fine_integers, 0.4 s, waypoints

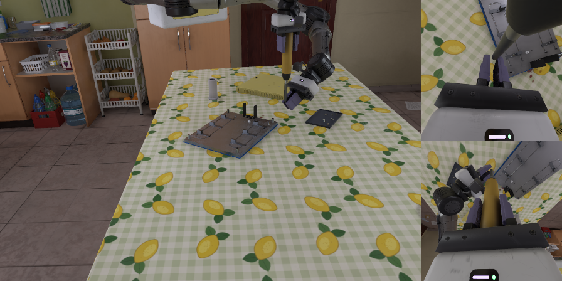R 554 100 312, 0 1 -100, -21 -98 -1, 31. L 556 118 112, 2 -78 -62, -100 -2 0, 11. Base. Camera 1434 -613 571, -80 38 -47, 46 89 -6
55419,10033,31160,-31149,3330,71,3144,55581,11804,11201,17069,-16683,8197,1054,0,0,0

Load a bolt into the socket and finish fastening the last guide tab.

55377,10022,32646,-31152,3334,59,0,55587,12976,11554,17076,-16688,8198,1054,-55,40,1
